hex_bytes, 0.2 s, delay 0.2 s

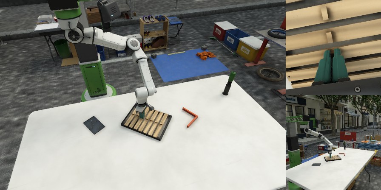R -33 992 837, 0 100 -2, -44 -2 -90, 7. Base. Camera 1032, -2 68 73, 100 3 0

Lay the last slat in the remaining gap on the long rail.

800800800800800800BF2800800800
